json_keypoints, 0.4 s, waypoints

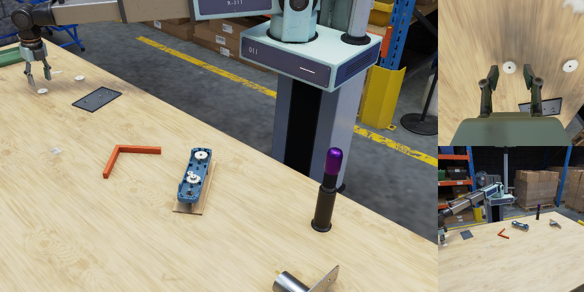R 593 -665 51, 0 -9 -100, -100 0 0, 49. Base. Camera 1170 742 753, -59 -56 -58, -69 73 0
{"arm": {"points": [592.6, -654.7, 170.7, 627.6, -665.4, 51.2, 558.3, -665.1, 51.0]}, "base": [0.0, 0.0, 0.000]}

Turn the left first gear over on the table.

{"arm": {"points": [592.9, -655.7, 168.8, 626.3, -666.8, 49.4, 560.5, -666.5, 49.2]}}
